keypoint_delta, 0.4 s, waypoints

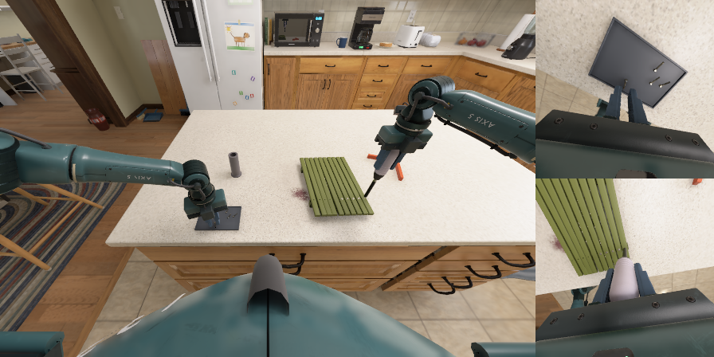R 353 352 410, -1 100 1, 100 1 3, 33. L -177 511 314, 0 100 0, 95 0 32, 13. Base. Head 0 45. Camera 548, 0 71 71, 100 0 0

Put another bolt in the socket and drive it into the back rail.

R501499501533500501467500499 L500500500 B500500500 E499500
